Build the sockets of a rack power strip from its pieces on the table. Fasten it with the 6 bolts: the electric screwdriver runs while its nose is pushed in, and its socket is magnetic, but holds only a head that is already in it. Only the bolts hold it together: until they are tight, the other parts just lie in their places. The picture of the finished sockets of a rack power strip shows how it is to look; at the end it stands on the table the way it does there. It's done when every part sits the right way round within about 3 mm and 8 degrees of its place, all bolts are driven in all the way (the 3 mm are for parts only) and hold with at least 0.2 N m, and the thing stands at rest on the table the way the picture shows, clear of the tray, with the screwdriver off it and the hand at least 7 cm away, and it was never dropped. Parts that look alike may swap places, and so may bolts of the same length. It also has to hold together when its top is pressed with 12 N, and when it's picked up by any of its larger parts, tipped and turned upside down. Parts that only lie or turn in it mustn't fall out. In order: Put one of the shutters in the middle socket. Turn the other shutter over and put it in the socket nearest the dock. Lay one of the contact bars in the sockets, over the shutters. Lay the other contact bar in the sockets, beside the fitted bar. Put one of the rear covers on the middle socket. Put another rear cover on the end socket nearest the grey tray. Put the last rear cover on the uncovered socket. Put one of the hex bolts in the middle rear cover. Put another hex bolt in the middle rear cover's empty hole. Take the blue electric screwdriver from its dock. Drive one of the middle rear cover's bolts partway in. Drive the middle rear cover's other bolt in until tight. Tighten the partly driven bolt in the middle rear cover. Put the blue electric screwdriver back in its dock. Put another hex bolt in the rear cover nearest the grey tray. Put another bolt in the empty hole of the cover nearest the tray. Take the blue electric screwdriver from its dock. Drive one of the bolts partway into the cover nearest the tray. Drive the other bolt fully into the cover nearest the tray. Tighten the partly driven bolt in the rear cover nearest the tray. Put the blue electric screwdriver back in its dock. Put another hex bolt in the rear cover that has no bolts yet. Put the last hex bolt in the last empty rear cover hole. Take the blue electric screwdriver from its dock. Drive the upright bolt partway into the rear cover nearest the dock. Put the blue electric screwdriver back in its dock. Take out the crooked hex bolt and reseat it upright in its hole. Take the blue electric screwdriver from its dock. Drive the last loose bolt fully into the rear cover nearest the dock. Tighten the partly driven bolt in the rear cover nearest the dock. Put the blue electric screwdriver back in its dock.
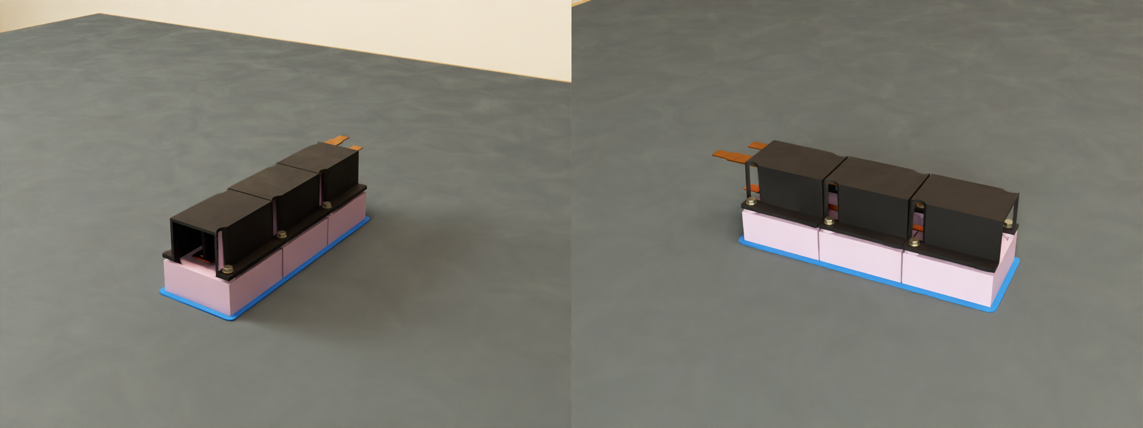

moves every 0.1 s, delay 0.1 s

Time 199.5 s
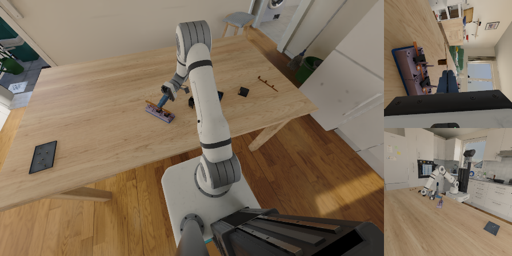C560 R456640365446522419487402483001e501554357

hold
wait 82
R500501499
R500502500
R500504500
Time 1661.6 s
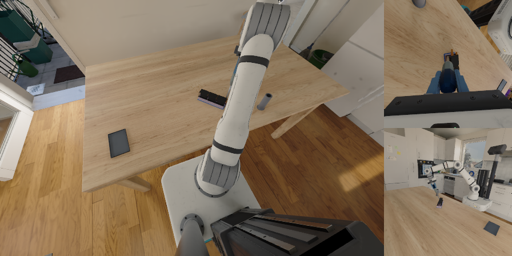C560 R562619409478591465454459421029e544542345

R497488493506500497500
R495485492507500497500
R494483490508500496500
R494481488509500495500
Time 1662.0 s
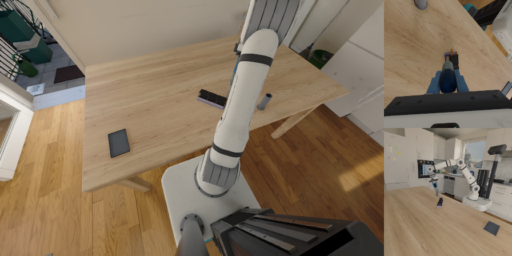C560 R560615406482595474452469418029e541535338

R496480488509500495500
R498479488509499496500
R504480489508497497500
R513481489507494497500
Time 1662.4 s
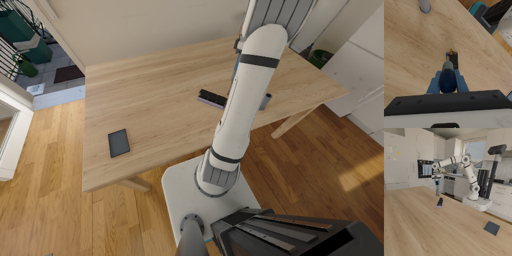C560 R559607401489599487452484414029e536525325

R525483489505490498500
R535485488504487499500
R541486488503485499500
R544487488502484499500
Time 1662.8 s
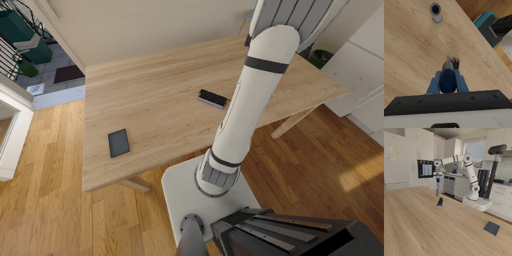C560 R570600396493600494465492407029e537521317

R545488488502484499500
R545488488502484499500
R545488488503484499500
R546489488503484499500
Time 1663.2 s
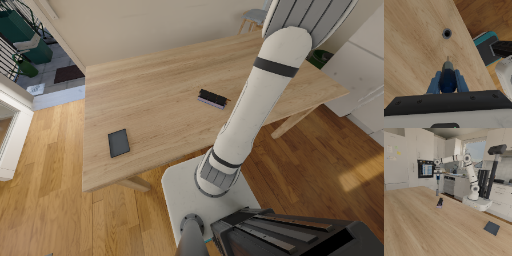C560 R589595392496600495488495401029e542521314

R543489489502485499500
R538489490502487499500
R528491493501490499500
R519494495501493500500
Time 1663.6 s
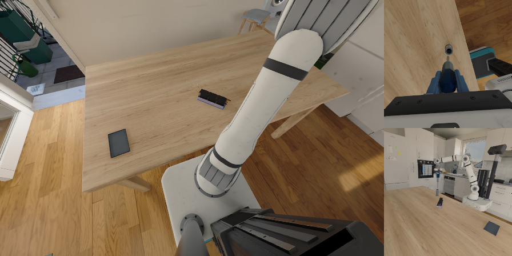C560 R606591387497600498509498400029e548523314

R510497498500496500500
hold
hold
hold
R499499499501500500500
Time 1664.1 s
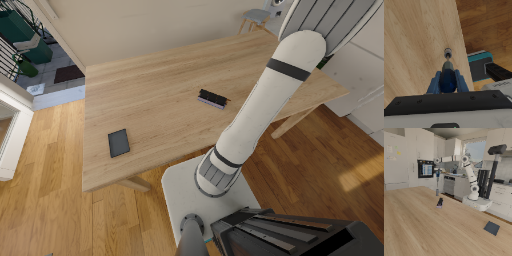C560 R610590386497600498514498401029e551524314

hold
hold
hold
hold
hold
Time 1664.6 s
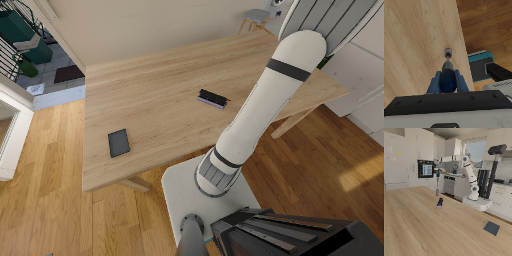C560 R610590386497600499514499401029e550523313

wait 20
R500500500
R500502500
R500505500
R500509500
R500515500
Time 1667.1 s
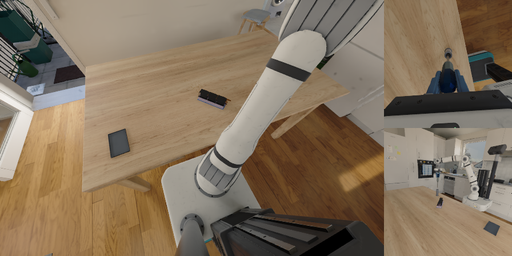C560 R610592386497600499514499401029e551523314

R500521500
R500526500
R500531500
R500533500
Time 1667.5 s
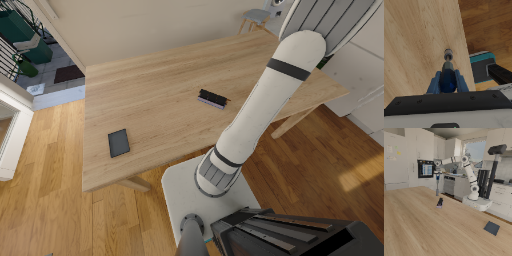C560 R610602386497600499514499401029e551524315

R499531500
R499527499
R500522499
R501516499
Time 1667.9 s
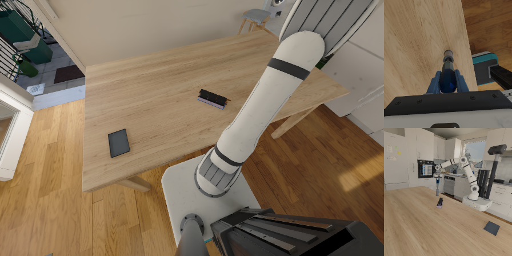C560 R610615386497600499514499401029e553526317

R500510500
R500505499
R500502500
hold
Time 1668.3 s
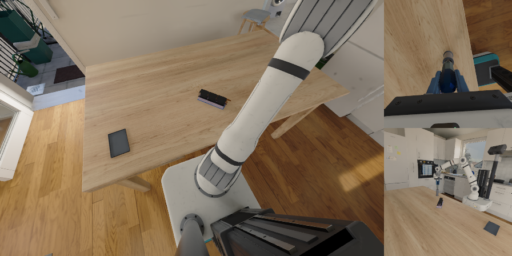C560 R610619386497600499514499401029e555527318

hold
hold
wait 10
R500505499
R500511499
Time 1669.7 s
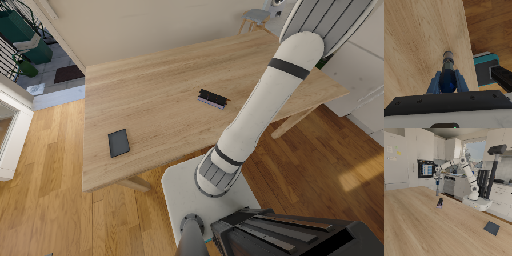C560 R610620386497600499514499401029e555527319

R500512500
hold
hold
R500499500
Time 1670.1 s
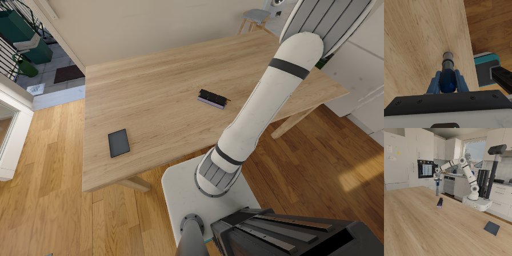C560 R610624386497600498514499401029e555528320

hold
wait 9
R500500500500500500529
hold
hold
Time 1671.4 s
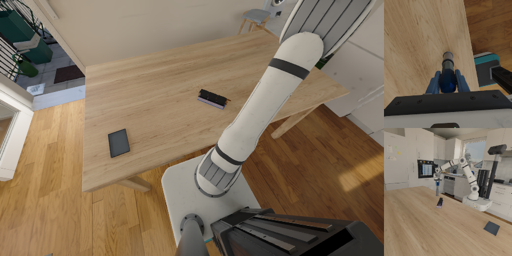C560 R610624386497600498514499401036e556528320

hold
hold
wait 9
R500499500
R500495500
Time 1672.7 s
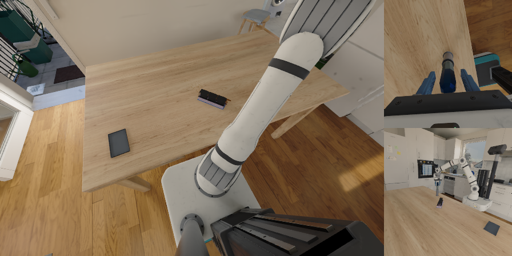C560 R610624386497600499514499401058e556528320

R500490500
R500483500
R500477500
R500472500
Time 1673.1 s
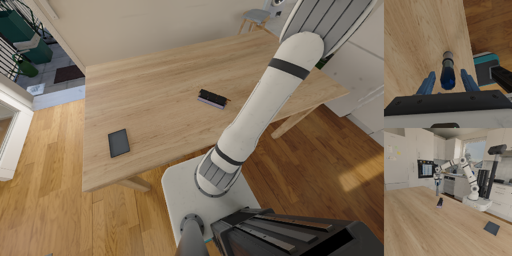C560 R610620386497600499514499401058e555527319

R500469499
R500468500
R500469501
R500472501
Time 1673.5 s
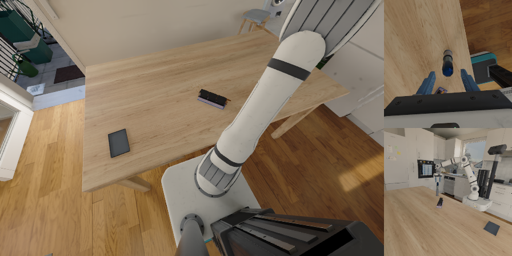C560 R610607386497600499514499401058e552525316

R500476500
R500484500
R500491500
R500496500
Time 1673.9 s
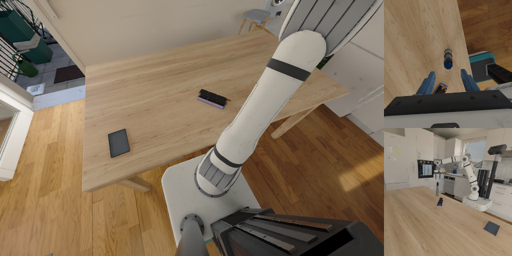C560 R610597386497600499514499401058e551524314

hold
hold
hold
hold
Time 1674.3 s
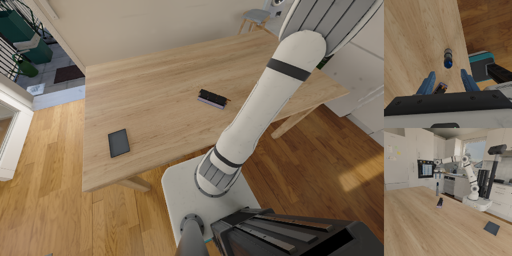C560 R610596386497600499514499401058e551524314

hold
hold
hold
hold
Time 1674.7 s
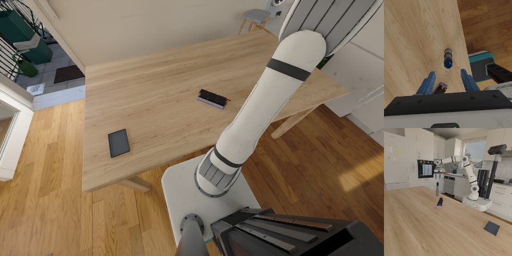C560 R610596386497600499514499401058e551524314

hold
hold
hold
hold
